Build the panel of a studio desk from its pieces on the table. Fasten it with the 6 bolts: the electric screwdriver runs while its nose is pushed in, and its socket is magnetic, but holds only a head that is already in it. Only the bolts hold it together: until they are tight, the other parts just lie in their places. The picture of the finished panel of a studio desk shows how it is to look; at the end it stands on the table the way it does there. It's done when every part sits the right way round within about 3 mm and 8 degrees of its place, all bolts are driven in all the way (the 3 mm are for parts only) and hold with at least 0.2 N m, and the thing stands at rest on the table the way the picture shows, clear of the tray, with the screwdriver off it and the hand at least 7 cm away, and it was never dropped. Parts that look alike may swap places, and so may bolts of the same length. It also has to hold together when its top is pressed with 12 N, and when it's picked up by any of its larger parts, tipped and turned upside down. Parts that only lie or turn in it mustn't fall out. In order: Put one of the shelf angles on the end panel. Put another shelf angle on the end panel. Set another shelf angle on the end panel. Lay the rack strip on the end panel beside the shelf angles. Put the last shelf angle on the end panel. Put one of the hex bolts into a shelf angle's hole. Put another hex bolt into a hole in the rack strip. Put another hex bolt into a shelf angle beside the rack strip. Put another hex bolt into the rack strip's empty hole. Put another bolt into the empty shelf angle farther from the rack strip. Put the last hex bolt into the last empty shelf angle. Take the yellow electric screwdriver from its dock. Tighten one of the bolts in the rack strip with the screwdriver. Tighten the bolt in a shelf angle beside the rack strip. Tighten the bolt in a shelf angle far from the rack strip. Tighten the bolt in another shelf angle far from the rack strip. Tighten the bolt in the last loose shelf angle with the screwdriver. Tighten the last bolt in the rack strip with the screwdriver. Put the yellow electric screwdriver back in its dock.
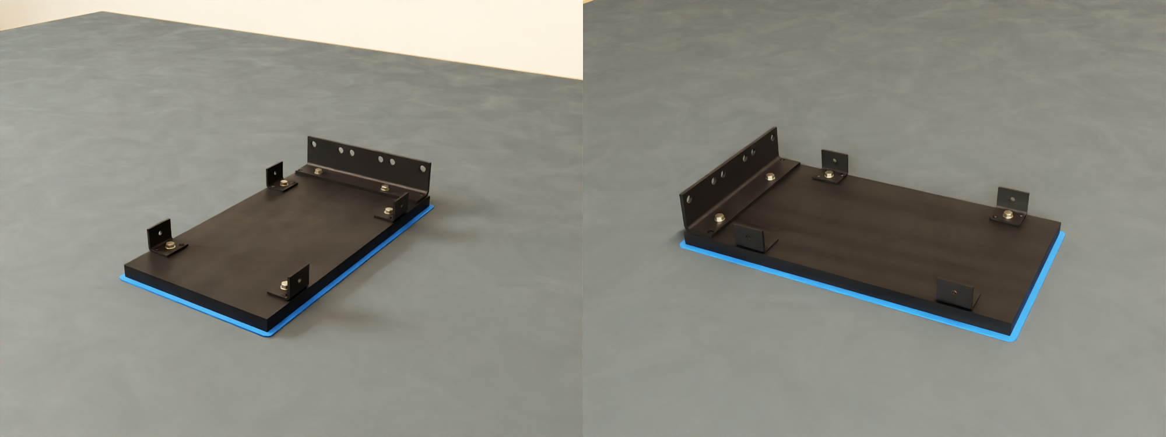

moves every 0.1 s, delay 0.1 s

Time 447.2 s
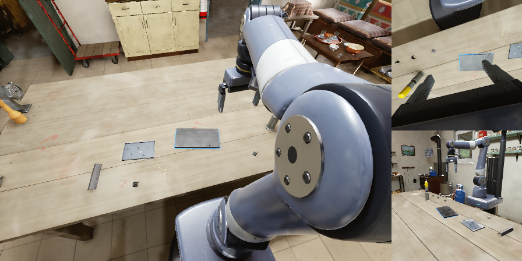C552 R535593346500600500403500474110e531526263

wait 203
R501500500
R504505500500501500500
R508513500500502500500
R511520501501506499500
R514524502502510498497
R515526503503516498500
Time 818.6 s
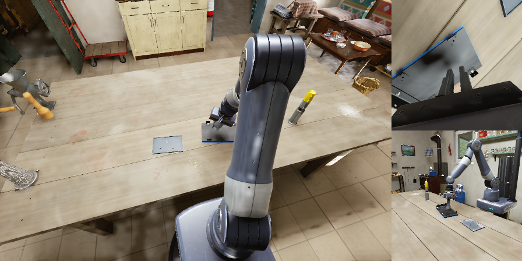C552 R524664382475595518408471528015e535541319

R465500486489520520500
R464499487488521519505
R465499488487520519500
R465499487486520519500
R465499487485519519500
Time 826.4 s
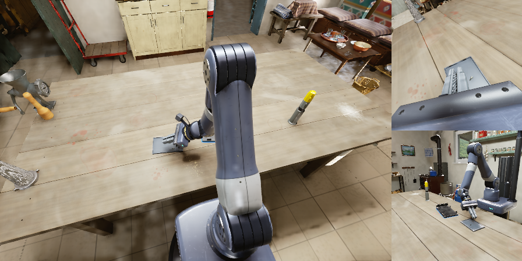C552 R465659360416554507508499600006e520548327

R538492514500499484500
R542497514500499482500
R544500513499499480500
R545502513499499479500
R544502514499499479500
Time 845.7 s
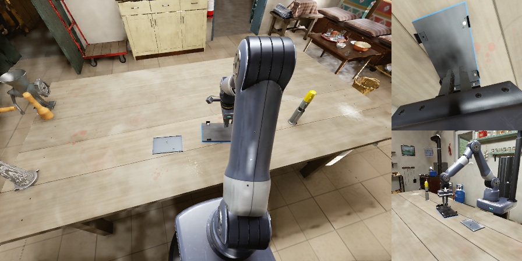C552 R537659383503600500498500600014e533543322

R456498481499500525500
R457498481499500525500
R456497481500500525504
R456497482500500525500
R458499484500499525500
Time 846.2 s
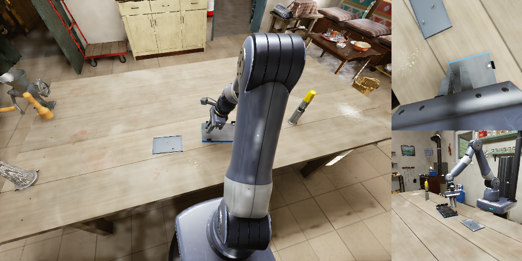C552 R513658373459591499498500600018e534540318

R458498483500499525500
R457497482500500525500
R457498481500500523500
R458499482500500521500
R461503483499500518503
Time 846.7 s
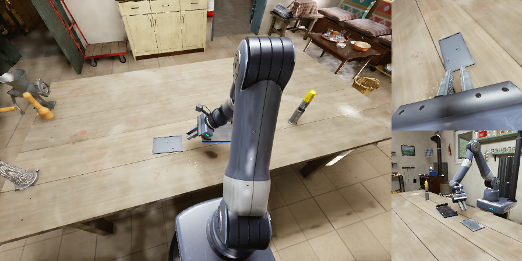C552 R489657363424565498497500600018e533544322

R467508484499500513500
R474513487500500508496
R480517490500500505500
R487519493
R495518496
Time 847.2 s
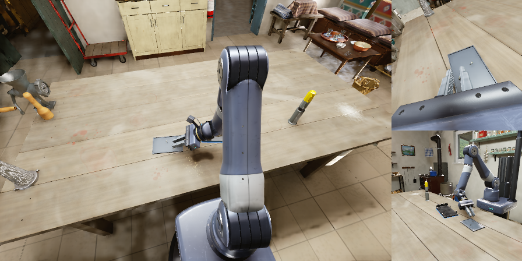C552 R474663356414551497497500600017e527552332

R500513498
hold
hold
hold
hold
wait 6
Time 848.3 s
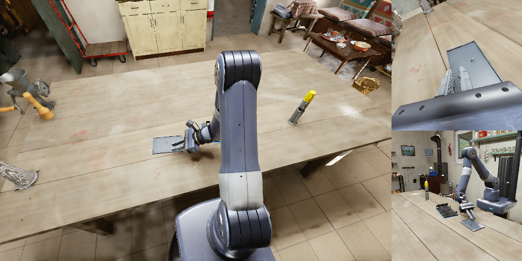C552 R473668356414551498497500600017e526556336

hold
hold
hold
hold
hold
hold
hold
hold
hold
hold
hold
hold
hold
hold
hold
hold
hold
hold
hold
hold
hold
hold
hold
hold
hold
hold
hold
hold
hold
hold
hold
hold
hold
hold
hold
R500500500500500501510
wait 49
R501499499501500500483
R501500499
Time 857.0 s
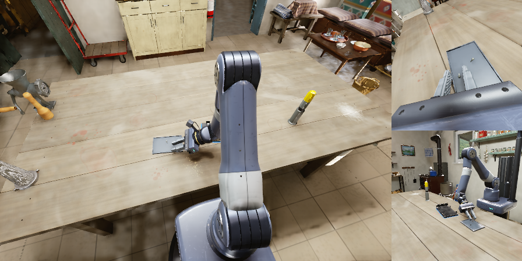C552 R473668356413550497497500600027e526557336

R501500500
hold
hold
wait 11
R500500500
R501502500
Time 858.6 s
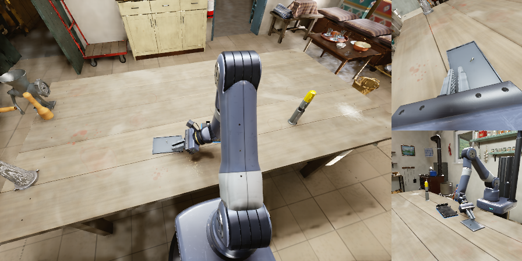C552 R473668356413550498497499600010e526557336

R501504500
R501504500
R501503500
R501503500
R501503499
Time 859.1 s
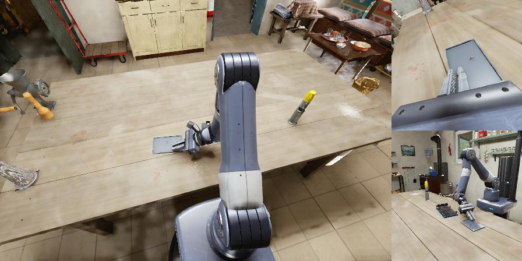C552 R473670356413550498497500600010e526558338

hold
hold
hold
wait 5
R500503499500499499490
hold
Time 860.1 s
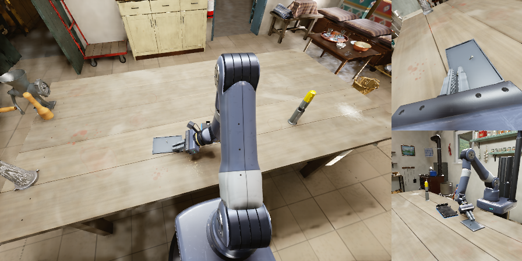C552 R473670356413549498497500600009e526559338

hold
hold
hold
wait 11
R501502502
R501496502501501498500
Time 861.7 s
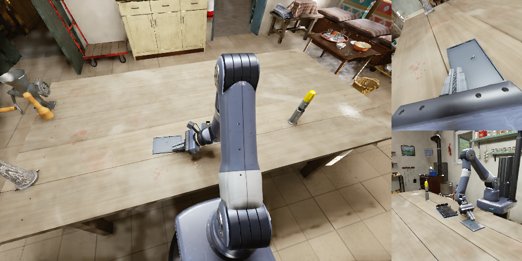C552 R473670356413549496496500600005e526559339

R502488503
R506480502499502498500
R512476502498503497500
R518477504496505495500
R523481506494508493500
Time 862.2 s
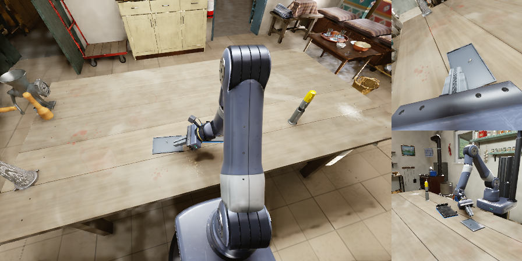C552 R476663357415552499499501600005e528551331

R528487508491512490500
R531493508489515487500
R532496507488515485500
R532498507488516484500
R532500507488517484500
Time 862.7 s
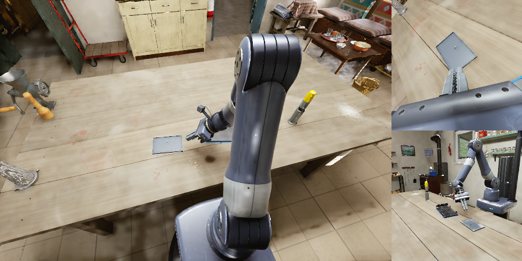C552 R493656361430572506527518595005e533541318

R532500506488516484500
R532500506488516485500
R532500507488516485500
R532500507488516485500
R532500505488516485500
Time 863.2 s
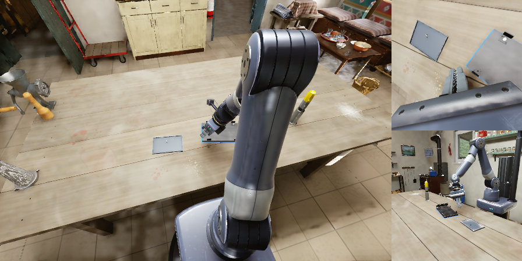C552 R511657365456590506560525576005e534537311

R532501503488516484500
R534501503487516484500
R535500503486517484500
R536501504486518483500
R536502504487517484500
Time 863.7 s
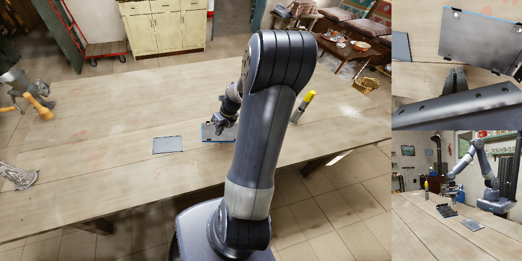C552 R529657368484598492587518547005e534538313

R534504504488515485500
R533505505490512487500
R531507505492509490500
R527512504495506494500
R521517503497504496500
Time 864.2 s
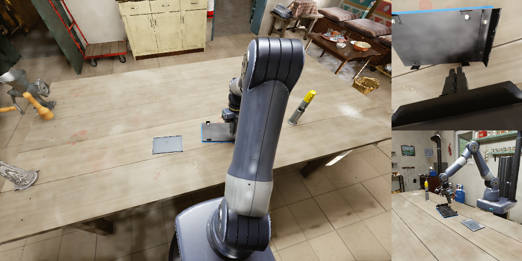C552 R547660371504597476597502523005e537544323

R513519502
R505518501
R501511500
R499504500
hold
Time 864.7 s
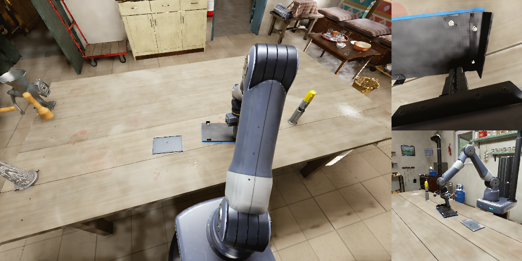C552 R552668372505596474598500520005e540550329

R500499499
hold
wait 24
R499500499
R499501499
R500501500
